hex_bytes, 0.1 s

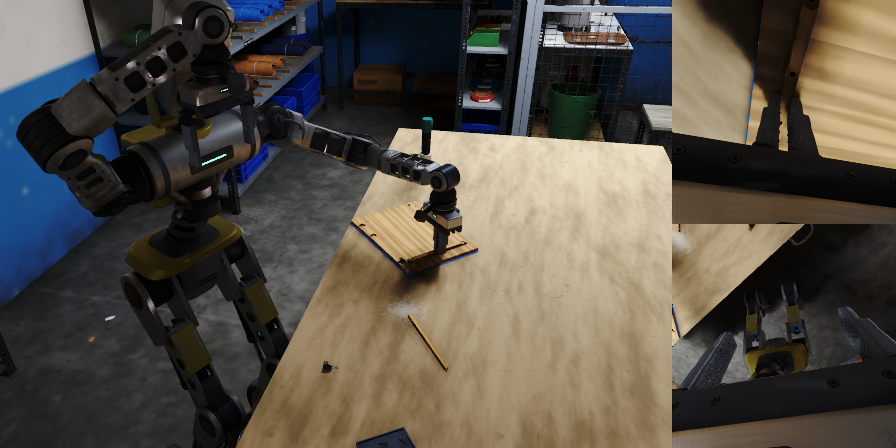R -211 396 942, 0 100 -1, -65 -1 -76, 110. L 247 862 1310, 0 100 0, -45 0 89, 10. Base. Camera 888, -2 51 86, 100 4 0

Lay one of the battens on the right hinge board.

8008008008008008000007FE7FF7FA800800800C6F800800800
